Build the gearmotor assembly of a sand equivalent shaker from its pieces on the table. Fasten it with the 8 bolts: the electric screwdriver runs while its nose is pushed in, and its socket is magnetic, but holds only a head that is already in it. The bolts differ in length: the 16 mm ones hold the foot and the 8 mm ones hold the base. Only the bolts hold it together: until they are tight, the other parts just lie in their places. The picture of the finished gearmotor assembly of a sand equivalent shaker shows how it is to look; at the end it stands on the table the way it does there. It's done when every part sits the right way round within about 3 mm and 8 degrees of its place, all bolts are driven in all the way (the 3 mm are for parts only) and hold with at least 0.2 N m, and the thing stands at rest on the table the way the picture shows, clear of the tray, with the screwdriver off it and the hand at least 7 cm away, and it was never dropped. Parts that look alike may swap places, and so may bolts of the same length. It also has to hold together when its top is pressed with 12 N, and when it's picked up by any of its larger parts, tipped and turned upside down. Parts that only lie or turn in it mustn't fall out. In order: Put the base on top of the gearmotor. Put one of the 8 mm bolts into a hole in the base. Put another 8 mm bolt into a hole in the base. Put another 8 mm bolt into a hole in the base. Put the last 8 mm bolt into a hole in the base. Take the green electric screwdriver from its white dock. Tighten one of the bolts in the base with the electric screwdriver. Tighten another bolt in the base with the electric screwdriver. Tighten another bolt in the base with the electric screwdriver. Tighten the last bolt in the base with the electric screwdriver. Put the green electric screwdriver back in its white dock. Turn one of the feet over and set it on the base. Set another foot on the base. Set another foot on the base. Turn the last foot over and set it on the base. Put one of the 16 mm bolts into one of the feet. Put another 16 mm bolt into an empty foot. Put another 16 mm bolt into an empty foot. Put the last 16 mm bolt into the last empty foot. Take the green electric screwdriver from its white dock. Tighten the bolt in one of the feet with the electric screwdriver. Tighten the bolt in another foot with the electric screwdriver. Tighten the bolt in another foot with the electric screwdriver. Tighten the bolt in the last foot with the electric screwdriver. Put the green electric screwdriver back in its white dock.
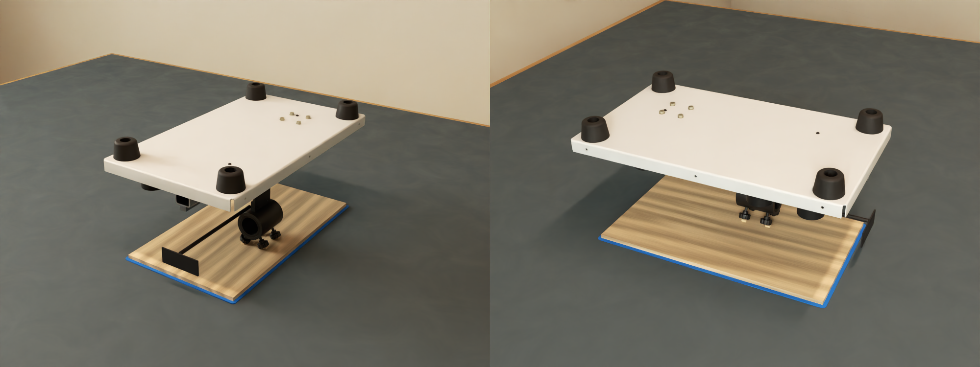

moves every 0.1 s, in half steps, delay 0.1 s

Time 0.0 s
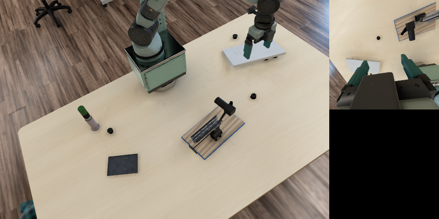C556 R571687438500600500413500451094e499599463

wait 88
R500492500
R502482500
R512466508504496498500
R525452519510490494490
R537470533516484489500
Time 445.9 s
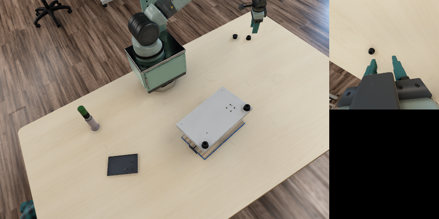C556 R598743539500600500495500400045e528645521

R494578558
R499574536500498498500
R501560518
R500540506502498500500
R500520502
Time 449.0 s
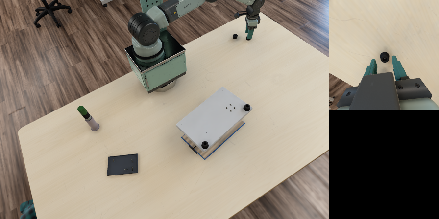C556 R597764553500600500499500400045e530666527

R502516498
R502520498
R502520498
R502516498
R502508498
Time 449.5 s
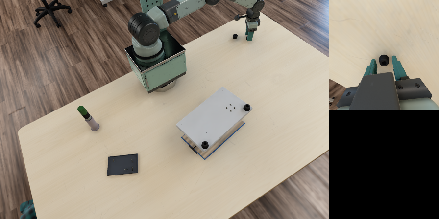C556 R597769552500600500499500400045e531670526

R502502500
hold
R500502500500500500460
R500502500500500500460
R500500500500500500460
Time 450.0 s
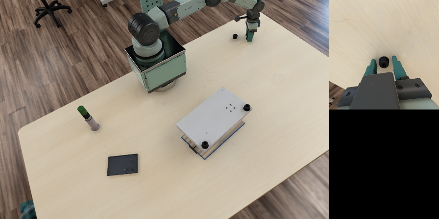C556 R598770552500600500499500400045e531672526

R500500500500500500462
hold
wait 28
R500498500
R500488500
R500472500
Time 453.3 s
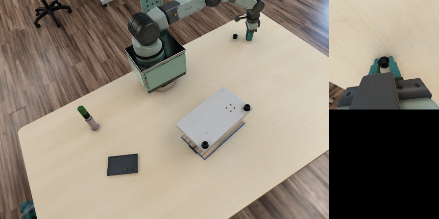C556 R598770552500600500499500400028e531672526

R498448496500502500500e490454508
R495426486500506500500
R495416462498512500500
R492418440498516500500
R489426426500520502500
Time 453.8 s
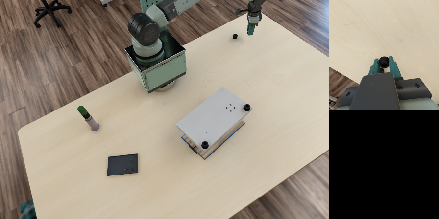C556 R597755548500600500494500400028e529656526

R487430416500522502500
R481440413500522502500
R475446413498522500500
R473454411498522500500
R474456409500522500500
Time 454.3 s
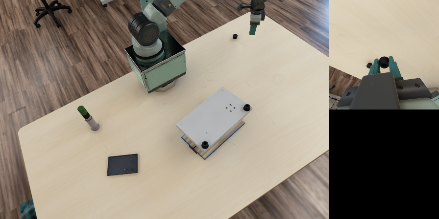C556 R592737525500600500474500403028e524633517

R470458403500522502500
R466464407498520502500
R462466401498522500500e477454467
R462470401500522500500
R460476405500522500500
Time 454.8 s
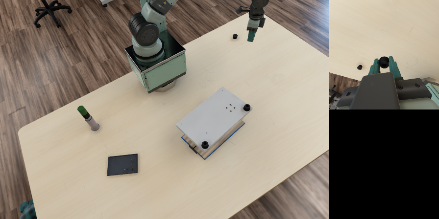C556 R584726499500600499455499411028e518618506

R458480406500522502500
R456482406500522502500
R452482404498522500500
R446486404498522500500
R444492408500522500500
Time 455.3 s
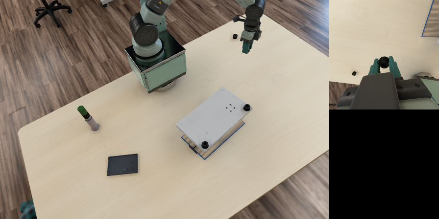C556 R572720473500600499437500422028e513609494

R440494406500522500500e485482465
R438496410500522502500
R434502408498522502500
R437508414498522500500
R435518420500522500500
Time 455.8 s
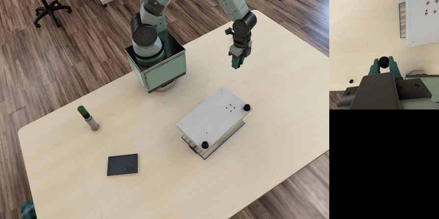C556 R555719448499600499422499437028e508604483

R437526426500520500500
R446540440498514500500
R454550452498510500500
R471548471
R488534488500502500500
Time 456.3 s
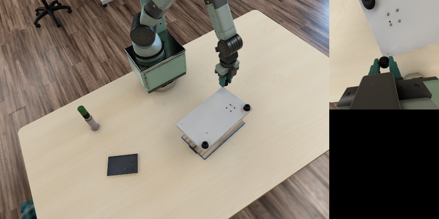C556 R539729428500600499413499451028e510606468

R498524498
R502518500
hold
R500502500
hold
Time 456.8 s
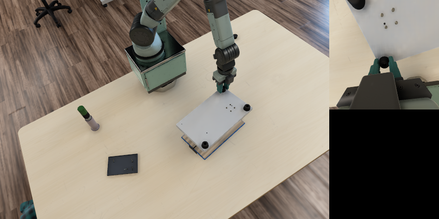C556 R538734428499600499413499451028e513608467

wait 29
R500502500
R498504500
R498504500
R500504500
R500506500
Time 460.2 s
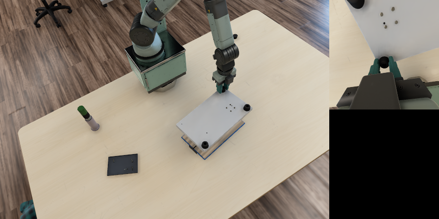C556 R538735428499600499413499451028e513608466

R500506500
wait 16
R500500500500500500515
R500500500500500500514
hold
hold
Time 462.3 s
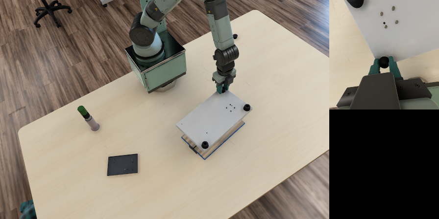C556 R538736428499600499413499451032e513609466

hold
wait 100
R498488500
R500474502
R504452510
R511436520502500500500e470470539
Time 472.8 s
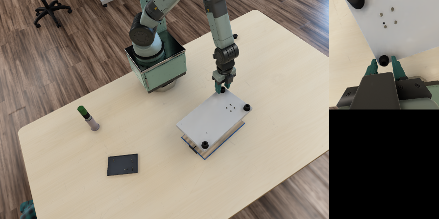C556 R538733428500600499413499451042e512607467

R528434541506500498500
R546446562510500496500
R555464580512500496500
R558476594514500495504
R554490600516500495500
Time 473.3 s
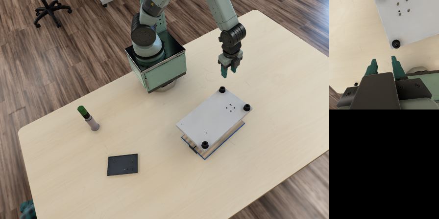C556 R549718444503600506413505451042e504600478

R550498600516500497500
R548506600516500499500e517514527
R548508600518500499500
R544508600518498501500
R542508604516498501500
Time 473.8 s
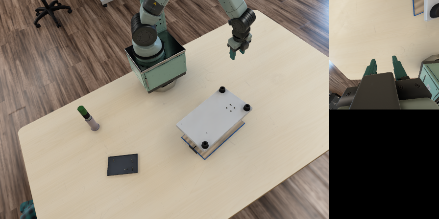C556 R561718469504598520413513453046e507603484

R536510601516500503503
R534514601516500505500
R532518601516498507500e531532529
R530522603516498507500
R524526603516498507497
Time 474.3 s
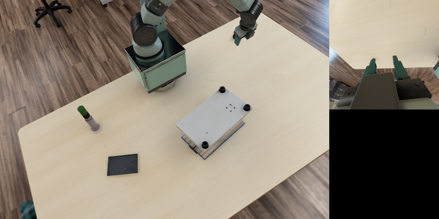C556 R571721497499594534413516454049e514609491

R520528601514498509500
R518534601514498511500
R514536598514498511500
R514540596513498514500e535558535
R514544594513498516500
